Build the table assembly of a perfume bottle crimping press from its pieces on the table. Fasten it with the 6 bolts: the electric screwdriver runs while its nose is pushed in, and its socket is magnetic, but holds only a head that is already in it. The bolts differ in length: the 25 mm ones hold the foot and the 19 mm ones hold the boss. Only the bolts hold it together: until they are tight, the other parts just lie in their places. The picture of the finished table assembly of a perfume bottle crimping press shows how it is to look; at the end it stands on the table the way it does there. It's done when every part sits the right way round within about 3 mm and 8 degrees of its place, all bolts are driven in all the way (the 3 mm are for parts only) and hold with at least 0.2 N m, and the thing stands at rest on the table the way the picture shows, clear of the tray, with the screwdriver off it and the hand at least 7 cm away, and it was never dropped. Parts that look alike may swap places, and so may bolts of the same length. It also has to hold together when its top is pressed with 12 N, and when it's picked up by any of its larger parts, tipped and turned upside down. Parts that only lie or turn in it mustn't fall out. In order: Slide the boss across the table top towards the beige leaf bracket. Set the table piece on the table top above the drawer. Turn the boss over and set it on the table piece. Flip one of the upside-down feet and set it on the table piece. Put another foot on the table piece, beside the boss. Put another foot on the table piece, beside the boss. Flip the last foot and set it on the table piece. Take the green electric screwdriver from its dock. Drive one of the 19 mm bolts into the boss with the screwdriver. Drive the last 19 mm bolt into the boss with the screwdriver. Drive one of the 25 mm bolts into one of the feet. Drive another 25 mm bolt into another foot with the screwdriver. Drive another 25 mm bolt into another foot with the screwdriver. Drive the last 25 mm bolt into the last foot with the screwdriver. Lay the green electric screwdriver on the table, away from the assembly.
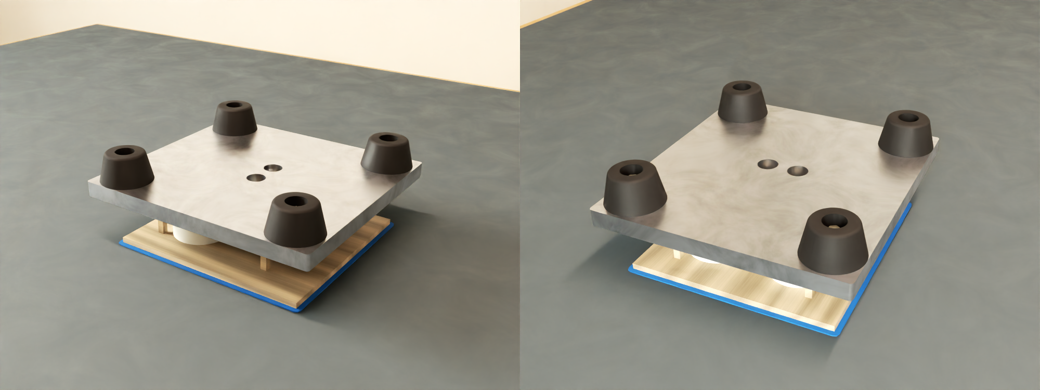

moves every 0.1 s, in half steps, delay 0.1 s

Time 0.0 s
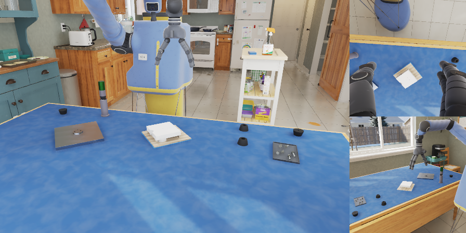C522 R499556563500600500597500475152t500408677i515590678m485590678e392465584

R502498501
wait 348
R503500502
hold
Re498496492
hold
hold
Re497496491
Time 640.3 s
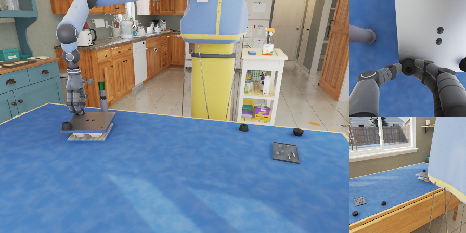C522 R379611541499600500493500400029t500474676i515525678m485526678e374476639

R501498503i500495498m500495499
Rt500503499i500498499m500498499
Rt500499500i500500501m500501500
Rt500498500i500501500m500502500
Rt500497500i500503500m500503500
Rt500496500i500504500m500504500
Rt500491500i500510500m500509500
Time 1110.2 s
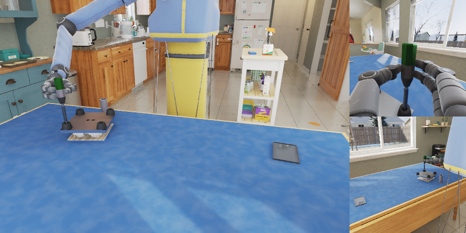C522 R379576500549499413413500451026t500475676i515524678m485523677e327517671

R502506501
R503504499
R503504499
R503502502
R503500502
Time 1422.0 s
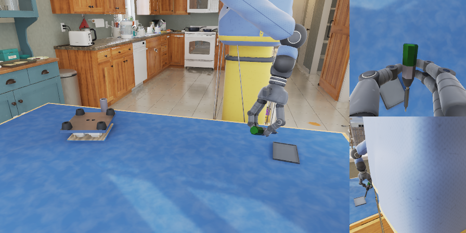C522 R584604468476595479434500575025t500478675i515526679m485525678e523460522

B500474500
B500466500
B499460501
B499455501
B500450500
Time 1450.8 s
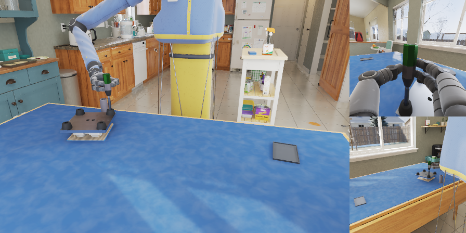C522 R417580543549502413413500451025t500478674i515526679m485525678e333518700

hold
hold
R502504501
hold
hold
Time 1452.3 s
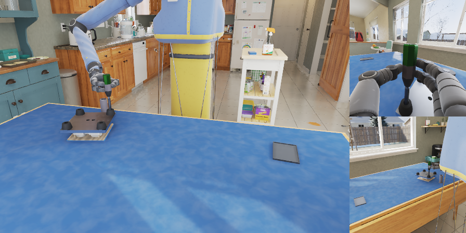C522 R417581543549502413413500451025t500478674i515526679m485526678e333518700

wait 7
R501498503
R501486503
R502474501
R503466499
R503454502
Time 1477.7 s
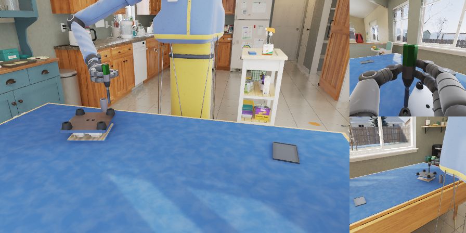C522 R417569543549502413413500451025t500478674i515526679m485525678e330512703

R534480489514492515500
R552476480522488525500
R568482476529484535500
R572494477533482540500
R569510477533480540500
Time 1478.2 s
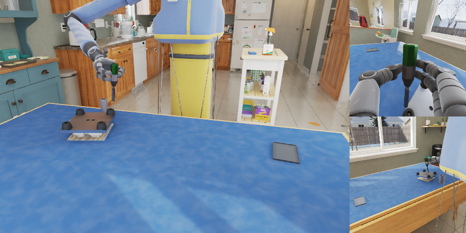C522 R429567539554528420419492442025t500478675i515526679m485525678e328507696

R568526476534480538500e511522403
R570542473534482538500
R573552472534482538500
R571554471533482537500
R570554473531482536500e551516331
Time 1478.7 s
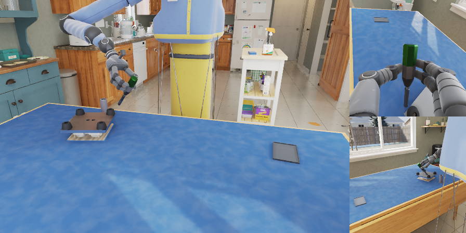C522 R449581531547569446435486425025t500478675i515526679m485525678e335515659

R569554474529484535500
R565556477531486533500
R564558478529486532500
R562560480529486532500e593500343
R564562481527486531500e597474341
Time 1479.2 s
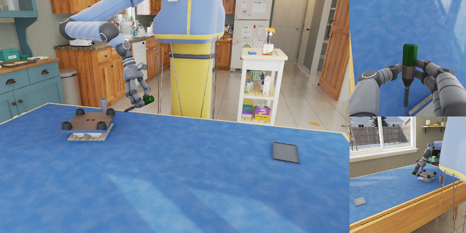C522 R465598526530591472450490414025t500478675i515526679m485525678e355518617

R560560480526488530500e599446342
R555556480524488529500e607442352
R552556480524488529500
R552560480524488529500
R543558486517492521500e609496422
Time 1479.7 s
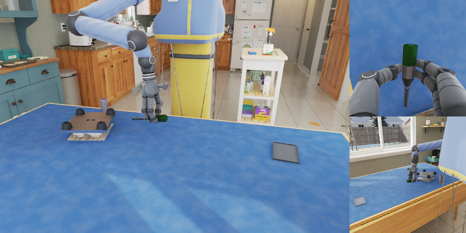C522 R479616520507600496463499407025t500478675i515526679m485525678e385510582

R522550496508496510500e561486454
R504532501e521486480
hold
hold
hold
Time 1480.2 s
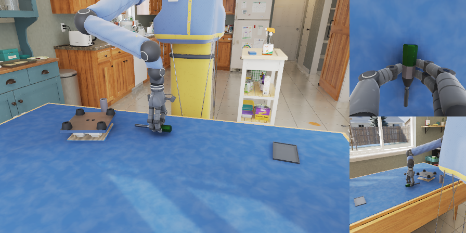C522 R481624519502600499464500407025t500478675i515526679m485525678e392507576

hold
hold
hold
hold
hold
R502498501
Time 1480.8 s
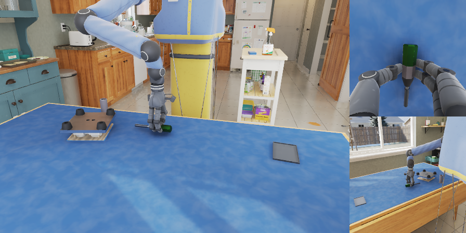C522 R481624519502600499464500407025t500478675i515526679m485525678e392507576

R503504502
R503508502
R503508502
R502506501t500518493i500484495m500485496
Rt500503499i500497499m500497499
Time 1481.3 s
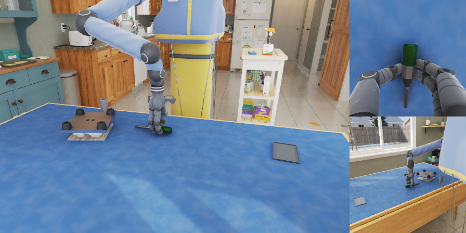C522 R481626520502600499464500407025t500478675i515526679m485525678e393509576

Rt500499500i500501500m500501500
Rt500498500i500502500m500503500
Rt500497500i500503500m500504500
Rt500494500i500507500m500506500
Rt500488501i500509500m500508500
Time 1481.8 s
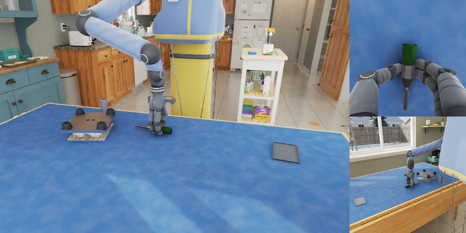C522 R481627520502600499464500407035t500473675i515530679m485530678e393509576

R502498501t500489501i500506499
Rt500494501m500505500
Rm500503500
Rm500503500
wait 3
Rm500500499
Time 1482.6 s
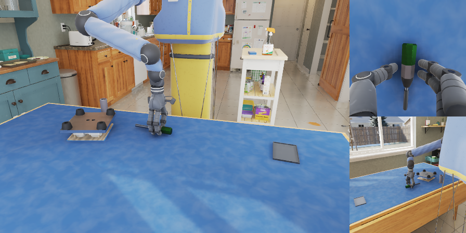C522 R481627520502600499464500407050t500463676i515535678m485537677e392509577

hold
Rm500499500
hold
R502494501t500497500i500503500m500502500
R502472501m500502500
R503444499t500496500i500504500m500503500e494456484
R502416501t500495500i500505500m500505500
R502400501m500503500e487434484
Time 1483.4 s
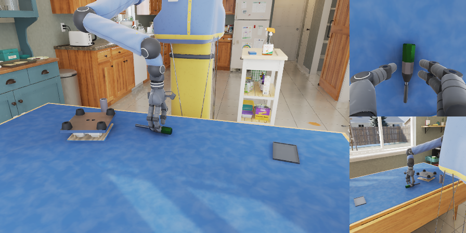C522 R481616519502600499464500407057t500460676i515539678m485539678e390501575

R502402504502500501500t500493500i500506500m500506500e490418479
R502414504i500505500e497402473
R502448504
Re501474491
R503498502
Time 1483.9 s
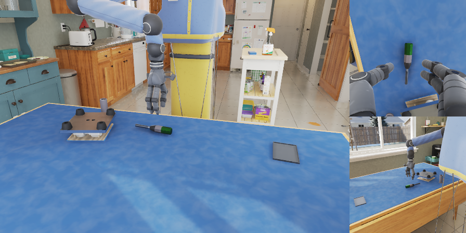C522 R481599520502600499464500407070t500453676i515545678m485545678e388484570

R503496499
hold
hold
hold
hold
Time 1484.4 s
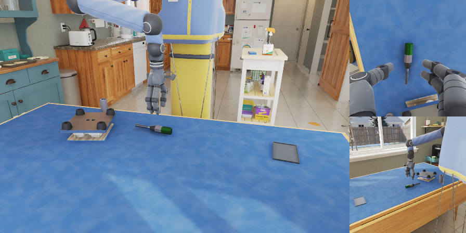C522 R481599520502600500464500407070t500453676i515545678m485545678e389484570

hold
hold
hold
hold
hold
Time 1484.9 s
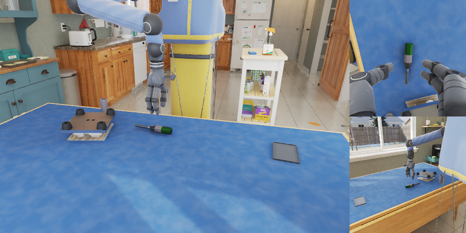C522 R481599520502600500464500407070t500453676i515545678m485545678e389484570

done
